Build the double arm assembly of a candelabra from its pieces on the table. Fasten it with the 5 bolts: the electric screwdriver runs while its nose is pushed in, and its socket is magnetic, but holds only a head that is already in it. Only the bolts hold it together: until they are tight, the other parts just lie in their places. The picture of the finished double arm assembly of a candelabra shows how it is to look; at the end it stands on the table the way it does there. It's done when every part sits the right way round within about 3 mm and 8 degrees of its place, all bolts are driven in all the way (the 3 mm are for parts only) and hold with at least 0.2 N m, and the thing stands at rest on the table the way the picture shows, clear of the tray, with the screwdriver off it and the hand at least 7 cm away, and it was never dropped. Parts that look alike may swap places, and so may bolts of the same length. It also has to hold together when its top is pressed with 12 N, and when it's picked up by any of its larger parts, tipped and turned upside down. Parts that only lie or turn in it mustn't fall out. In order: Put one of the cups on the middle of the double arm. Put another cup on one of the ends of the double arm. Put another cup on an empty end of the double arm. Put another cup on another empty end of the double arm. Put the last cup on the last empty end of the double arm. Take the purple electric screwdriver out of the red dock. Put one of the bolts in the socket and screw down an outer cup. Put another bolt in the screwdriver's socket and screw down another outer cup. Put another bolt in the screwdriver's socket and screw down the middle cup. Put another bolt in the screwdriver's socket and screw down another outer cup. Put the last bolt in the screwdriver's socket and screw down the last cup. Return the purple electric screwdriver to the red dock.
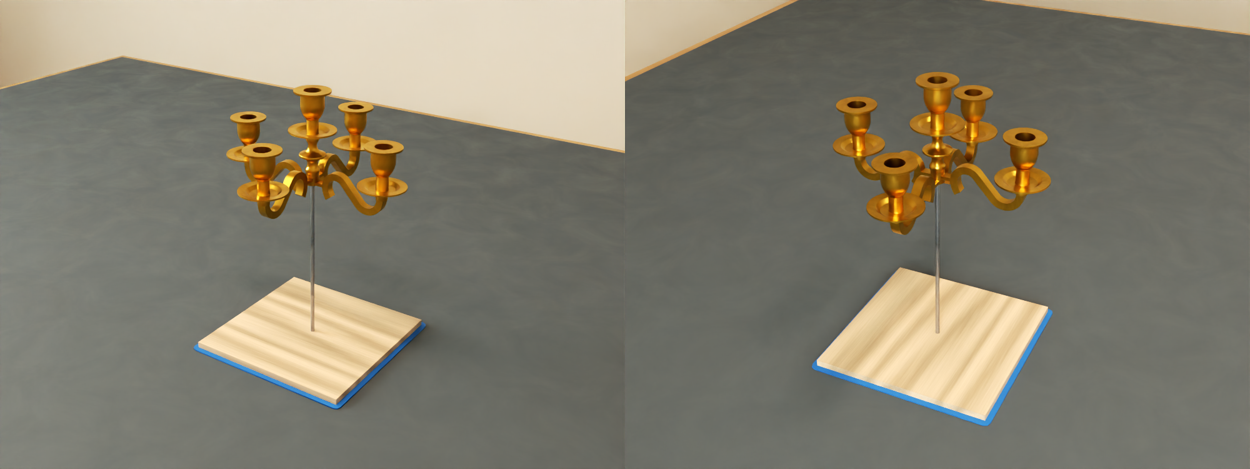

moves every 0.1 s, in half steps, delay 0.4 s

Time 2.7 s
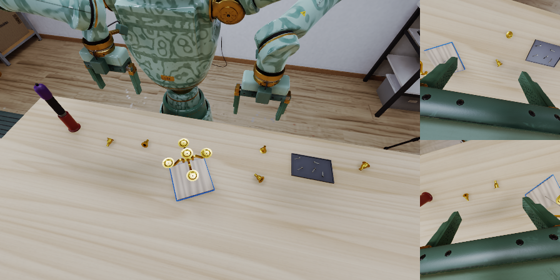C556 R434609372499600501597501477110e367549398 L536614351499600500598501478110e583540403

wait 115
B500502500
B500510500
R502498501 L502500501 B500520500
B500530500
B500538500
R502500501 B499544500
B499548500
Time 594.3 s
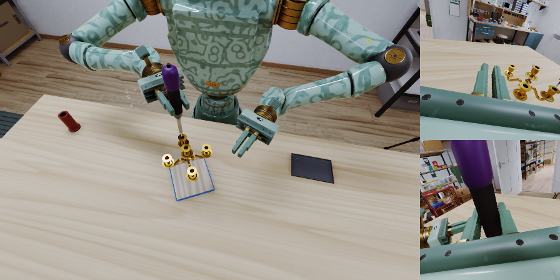C556 R486594337553499415415501447029e390600412 L521620321440510421420501561009e619582365

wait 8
R501502503
R503508503
R501514503
R499514502
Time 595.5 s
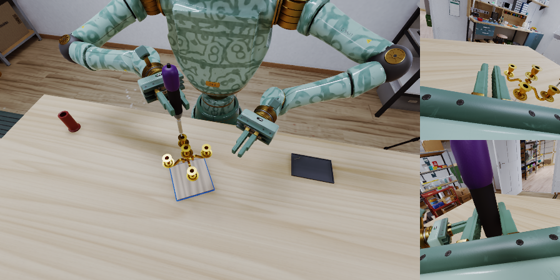C556 R486594337553499415415501447029e390600412 L521620321440510421420501561009e619582365

R499516502
R501514503
R502512501
R500508500
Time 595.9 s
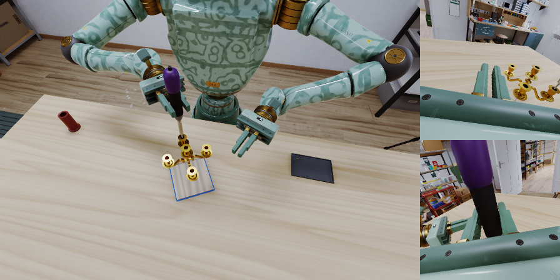C556 R486596337553499415415501447029e391601412 L521620321440510421420501561009e619582365

R499504502
R499502502
hold
R502500501
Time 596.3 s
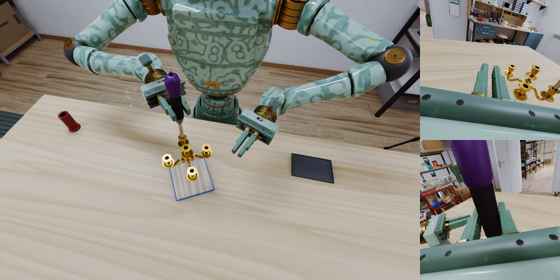C556 R486599337553499415415501447029e391604413 L521620321440510421420501561009e619582365

R501500503
R499500502
R499500502
hold
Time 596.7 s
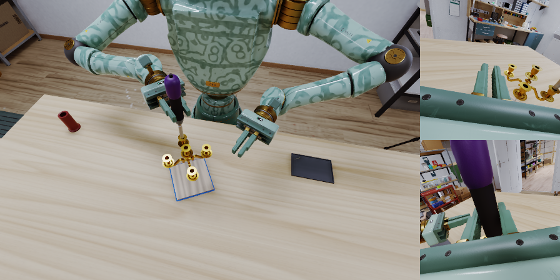C556 R486600337553499415415501447029e391604414 L521620321440510421420501561009e619582365

hold
hold
hold
hold
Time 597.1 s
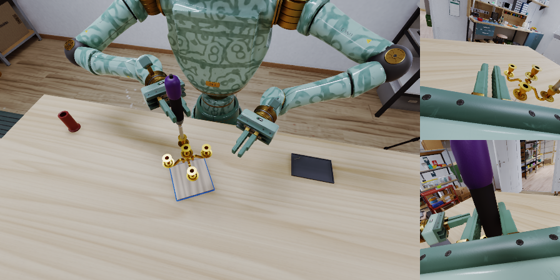C556 R486601337553499415415501447029e391605414 L521620321440510421420501561009e619582365

Re505516504
hold
hold
hold
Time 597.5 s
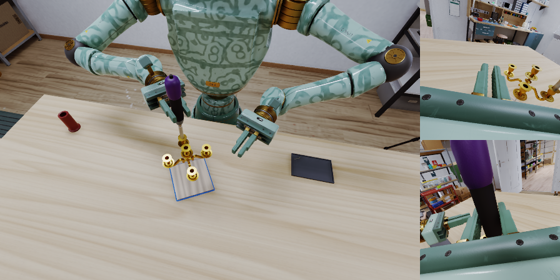C556 R486601337553499415415501447029e391605414 L521620321440510421420501561009e619582365

hold
hold
hold
hold
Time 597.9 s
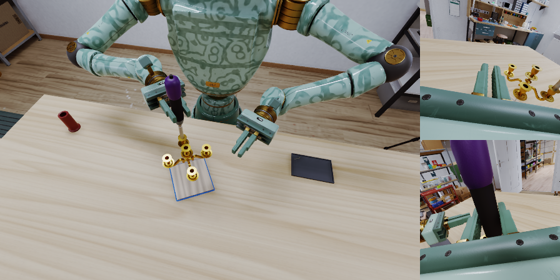C556 R486601337553499415415501447029e392607414 L521620321440510421420501561009e619582365

hold
hold
hold
hold
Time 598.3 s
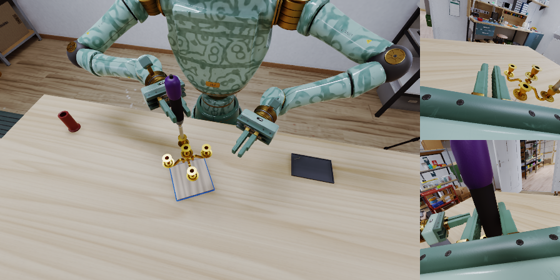C556 R486601337553499415415501447029e392607414 L521620321440510421420501561009e619582365

hold
hold
hold
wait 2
R499500502
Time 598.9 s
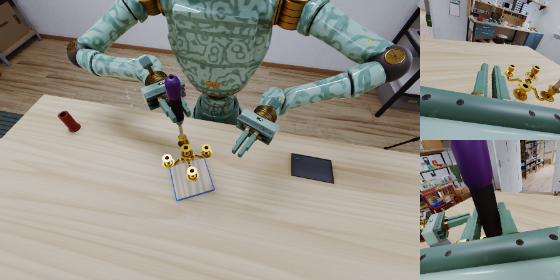C556 R486601337553499415415501447029e392607414 L521620321440510421420501561009e619582365

R497502501
hold
R499500502
R499500502
R499500502
R499500502
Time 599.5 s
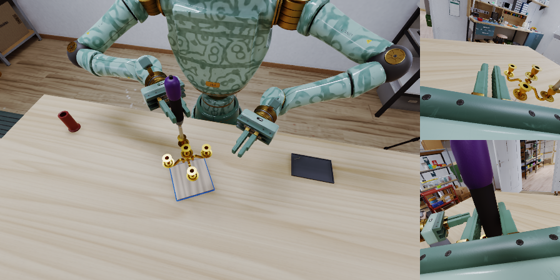C556 R486601337553499415415501447029e392607415 L521620321440510421420501561009e619582365

hold
R502500501
R502502501
R499502502
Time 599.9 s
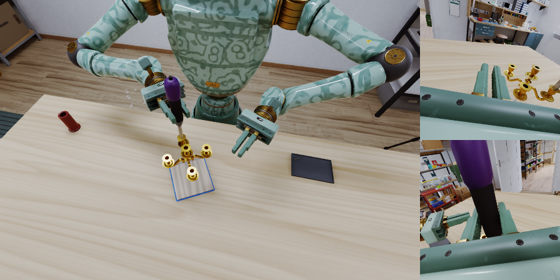C556 R485602337553499415415501447029e391607415 L521620321440510421420501561009e619582365

R499500502
R499500502
R502502501
hold
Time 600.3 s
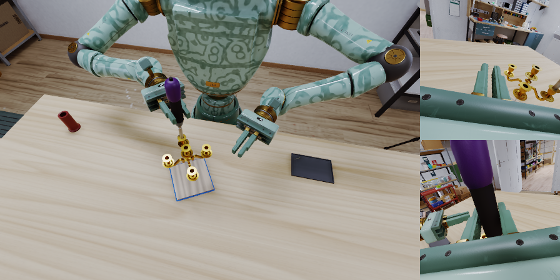C556 R486602337553499415415501447029e392608415 L521620321440510421420501561009e619582365

R499500502
R499500502
hold
R502500501
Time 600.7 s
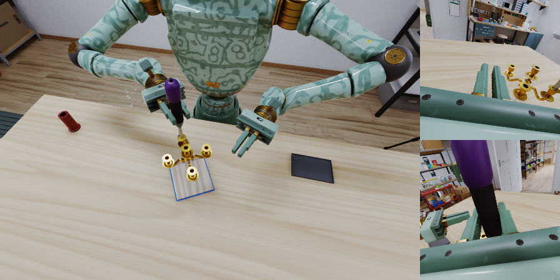C556 R486603337553499415415501447029e392608416 L521620321440510421420501561009e619582365

hold
R499502502
hold
hold
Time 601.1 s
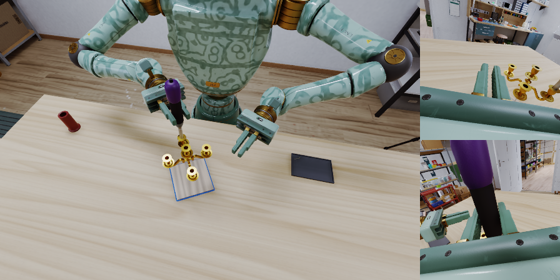C556 R485603337553499415415501447029e392608416 L521620321440510421420501561009e619582365

hold
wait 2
Re503510503
Le497494497
hold
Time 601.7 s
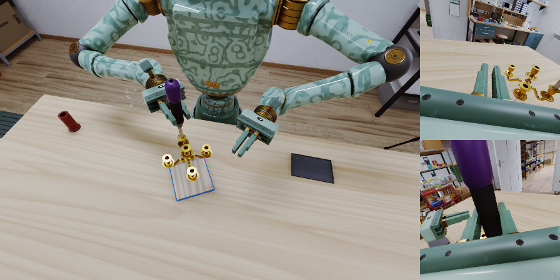C556 R486603337553499415415501447029e392609416 L521620321440510421420501561009e619582365

hold
hold
hold
hold
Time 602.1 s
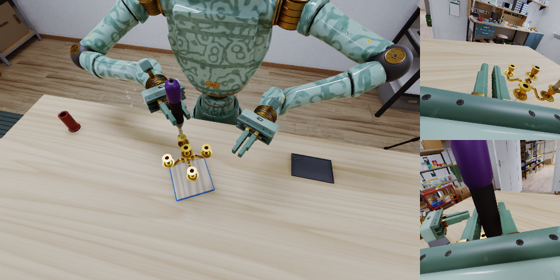C556 R486603337553499415415501447029e392610416 L521620321440509421420501561009e618582365

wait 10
R500500500
R502500501
hold
R504500500
hold
R504500500
R504498500
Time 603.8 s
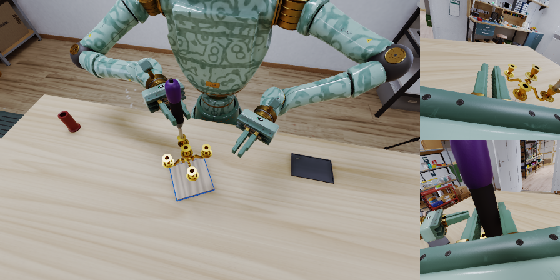C556 R486603337553499415415501447029e392610416 L521620321440510421420501561009e618581365

hold
R502498501
hold
R499498502
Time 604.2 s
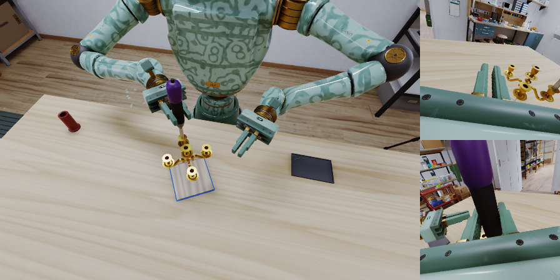C556 R486604337553500415415501447029e393610415 L521620321440510421420501561009e618581365

R497498503
R497500503
hold
hold
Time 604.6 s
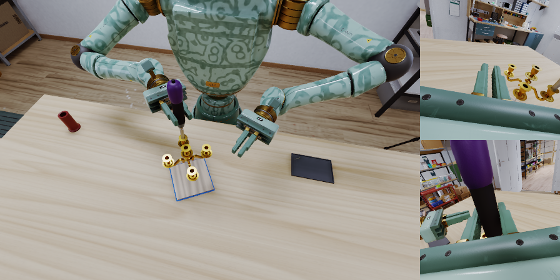C556 R487604337553500415415501447029e393610415 L521620321440510421420501561009e618581365

hold
hold
hold
hold
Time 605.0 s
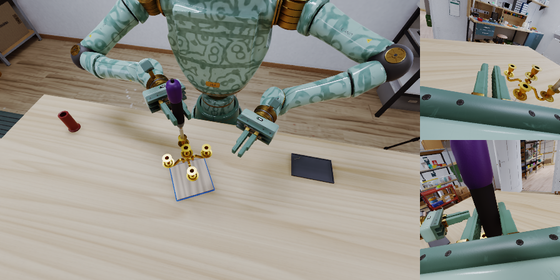C556 R486604337553499415415501447029e393610416 L521620321440510421420501561009e618581365

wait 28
R500502500
hold
R500504500
hold
R500504500
hold
hold
R500504500
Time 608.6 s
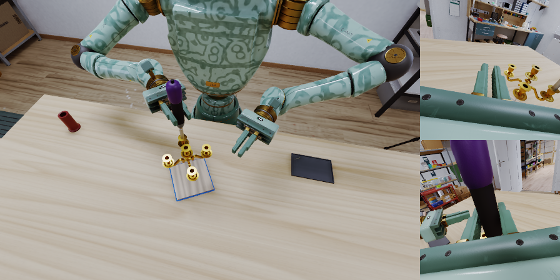C556 R486604337553499415415501447029e393610416 L521620321440510421420501561009e618581365

hold
R500504500
hold
R500504500
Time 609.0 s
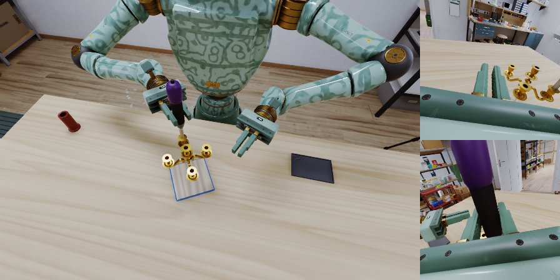C556 R486604337553499415415501447029e393610416 L521620321440510421420501561009e618581365

hold
hold
R500504500
hold
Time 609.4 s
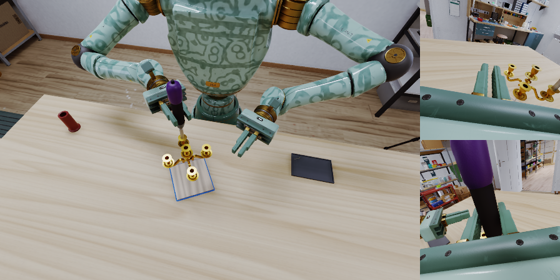C556 R486604337553499415415501447029e393611416 L521620321440510421420501561009e618581365

hold
hold
hold
hold
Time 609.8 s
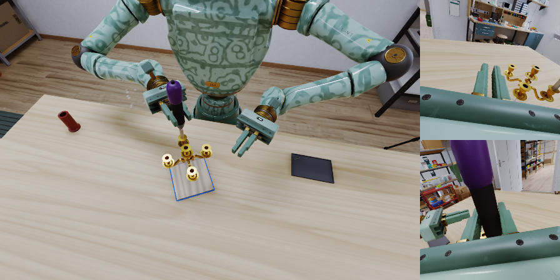C556 R486605337553499415415501447029e393611416 L521620321440510421420501561009e618581365

Re504510506
R500504500
hold
hold
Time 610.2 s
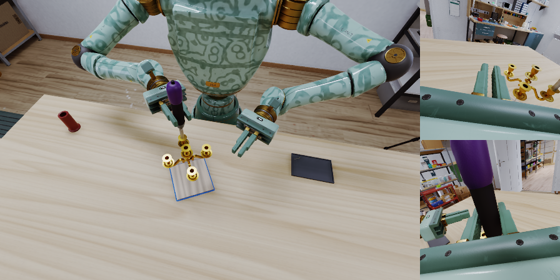C556 R486605337553499415415501447029e393611416 L521620321440510421420501561009e618581365

R500504500 L503502508
L509506521498496499500
R500504500 L506528537499488497500
R500506500 L497554549499478497500
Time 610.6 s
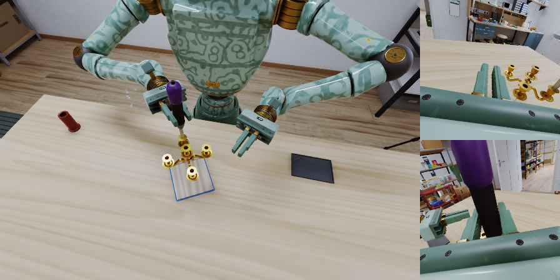C556 R486605337553499415415501447029e393612417 L521620321440510421420501561009e618581365

L483572553499470497500
L471582555500464496500
L456584549507464494500
L441580543513468495500e394622522
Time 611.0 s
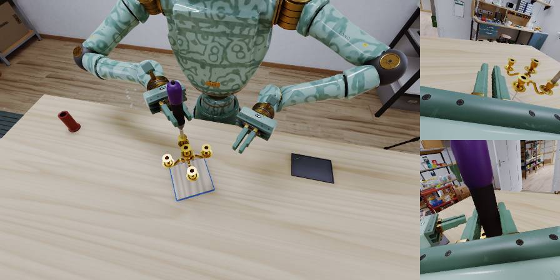C556 R486605337553499415415501447029e393612417 L522626328447510416416502554009e615589364

L430574530522478494500
L425568519531490493500
L421570509535498493500
L421570498536504491500
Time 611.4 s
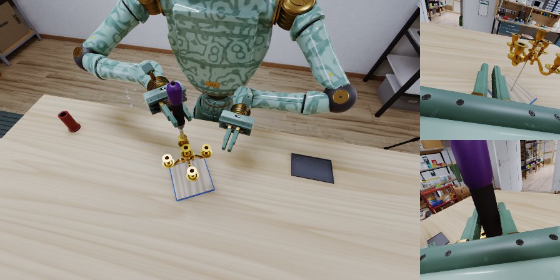C556 R486605337553499415415501447029e393612417 L515641337467514407406504534009e601611365

L432564481531508493500
R500504500 L448552464524508495500
L470538462514506497500e473474476
R500504500 L484522470
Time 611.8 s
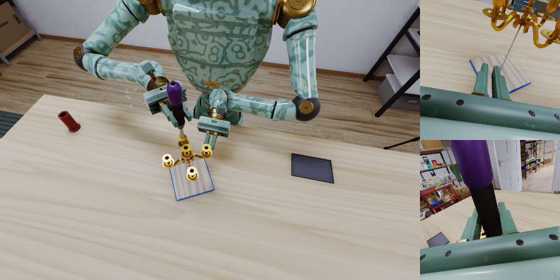C556 R486605337553499415415501447029e393612417 L499657340475536410404502527009e582625368

L495510481
R500504500 L498502488
L500504496
L498506499
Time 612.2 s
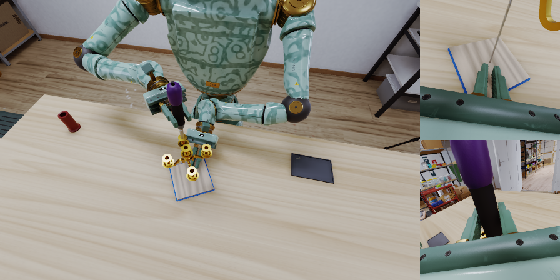C556 R486605337553499415415501447029e393612417 L489667334474549417405501531009e572622364

R500504500 L499508502
L500508500
L500508500
R500504500 L500506500
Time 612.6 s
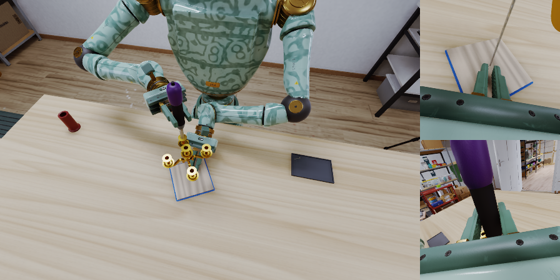C556 R486605337553499415415501447029e393612417 L488668331473549417405501532009e571621363

R500506500 L502506501
L502508501
hold
hold
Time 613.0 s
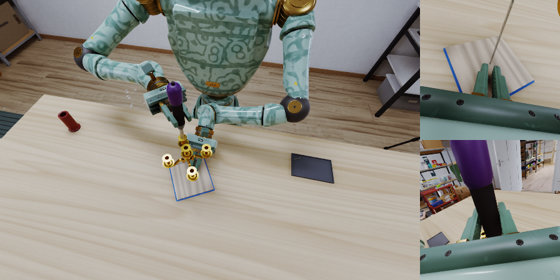C556 R486606337553499415415501447029e393612417 L488670331473549417405501532009e571622364

hold
R500506500
hold
hold
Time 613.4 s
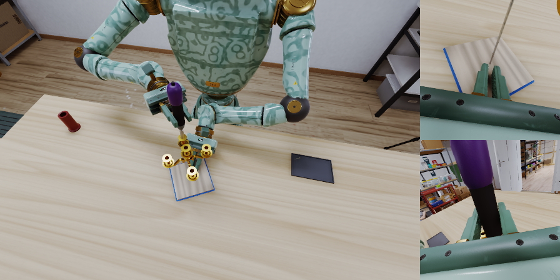C556 R486606337553499415415501447029e393613417 L488670332472548417405501532009e571622364

hold
hold
hold
R500506500
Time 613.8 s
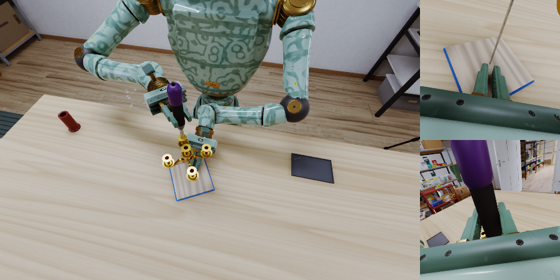C556 R486606337553499415415501447029e394613417 L488670332472548417405501532009e571622364

hold
hold
hold
hold
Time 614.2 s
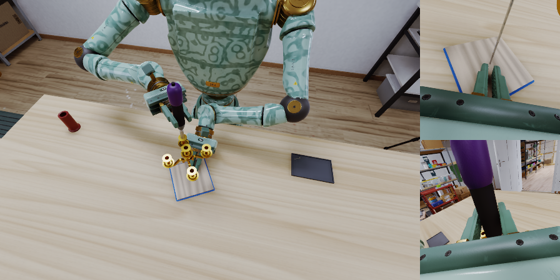C556 R486606337553499415415501447029e393613417 L488670332472548417405501532009e571622364

hold
hold
hold
hold
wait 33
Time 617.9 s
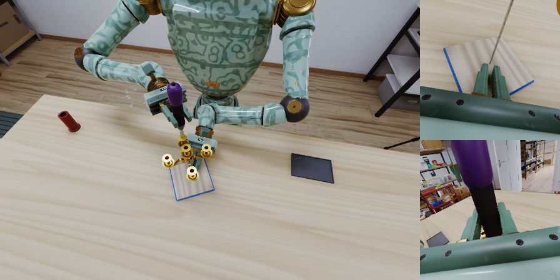C556 R486606337553499415415501447029e394613417 L488670332472548417405501532009e571622364

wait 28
R498502499
R499500497
R499496497
R500492500
R498490499
R498486499
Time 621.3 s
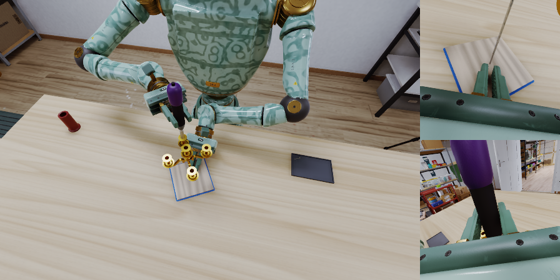C556 R486606337553499415415501447029e393613417 L488670332472548417405501532009e571622364

R500478500
R500478500
R500478500 L501504503
R500478500 L501498503
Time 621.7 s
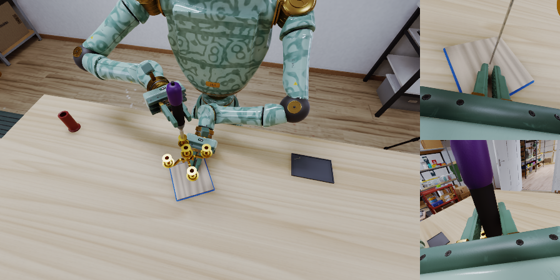C556 R486605337553500415415502447029e393612417 L488670331472548417405501532009e571622364

R499480502 L500492500
R500480504 L501484503
R500484504 L505482515
R501488503 L516482530503498503500
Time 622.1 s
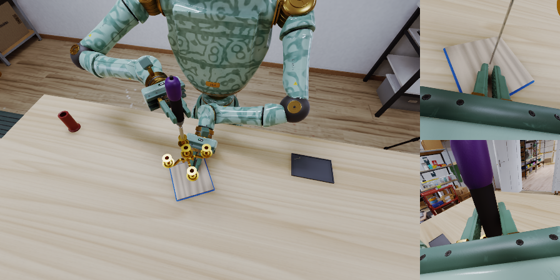C556 R486601337553500415415502447029e393609415 L488670332473548417405501532009e571622364

R502490501 L539480542513494512500
L564480545523490522500
L583484536537484537500e604486510
R502498501 L593490525548478548500
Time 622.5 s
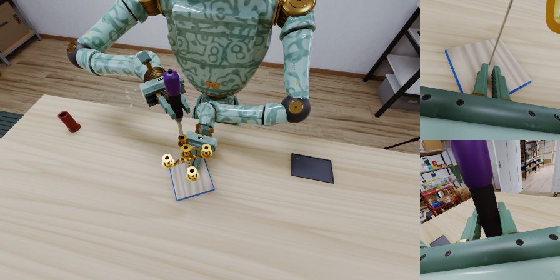C556 R486597337553500415415501447029e392607414 L489667334473549417405501532009e573622364

L595494515554472548500
L592498512557468545500
L588500508560466539500
L584500506560462533500
